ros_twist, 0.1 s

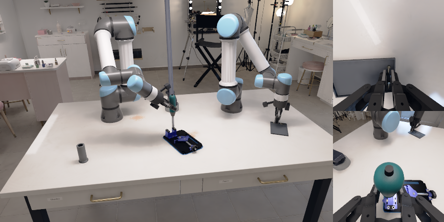R 364 -51 194, -32 68 -66, 91 42 0, 35. L 326 613 35, -9 5 -99, -89 45 10, 9. Camera 1625 -211 785, -89 9 -44, 12 99 -3

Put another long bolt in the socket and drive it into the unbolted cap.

right_twist: {linear: {x: 0.000, y: 0.000, z: 0.000}, angular: {x: 0.00, y: 0.00, z: 0.00}}
right_gripper: {position: 0.025}
left_twist: {linear: {x: 0.003, y: 0.000, z: -0.014}, angular: {x: -0.01, y: 0.03, z: -0.02}}
left_gripper: {position: 0.009}
